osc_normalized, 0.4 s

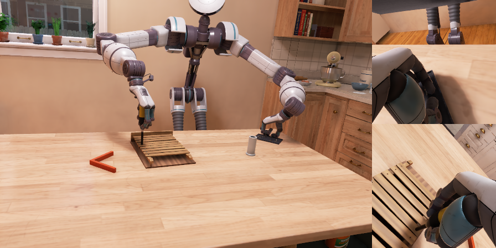R 771 -495 142, -10 -10 -99, 94 33 -12, 20, tips 22 39 153, 34 78 154, 9 80 154. L 642 279 10, -12 13 -98, 75 66 0, 0, tips 24 -43 133, 27 -74 135, 9 -55 93. Base. Camera 2050 -702 539, -91 30 -29, 29 96 8

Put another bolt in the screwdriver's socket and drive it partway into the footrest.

[0.000, 0.000, 0.000, 0.000, 0.000, 0.000, 0.92, -0.006, 0.001, 0.000, 0.000, 0.000, 0.000, 0.000, 0.000, 0.000, 0.001, 0.000, -0.043, 0.000, 0.000, 0.000, 1.00, 0.000, 0.000, 0.000, 0.000, 0.000, 0.000, 0.000, 0.000, 0.000, 0.000, 0.000, 0.000]
